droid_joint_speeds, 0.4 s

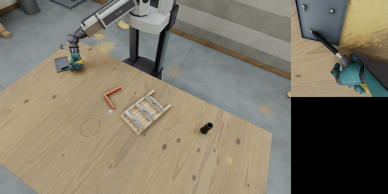R joints 30 68 105 53 -60 101, 677 -176 46, 86 49 -10, -18 11 -98, 0, tips 36 64 102, 19 31 74, 5 28 74, -9 26 68, -21 27 68. Torso joints 660. Base. Camera 1121 610 943, -50 -21 -84, -49 87 7

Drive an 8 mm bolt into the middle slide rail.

[0.00, 0.01, 0.009, 0.00, 0.00, 0.00, 1.00, 0.000, 0.000, 0.000, 0.000, 0.000, 0.000, 0.003, 0.003, 0.001, 0.003, 0.000, 0.000, 0.000, 0.000, 0.000, 0.000, 0.000, 0.000, 0.000]
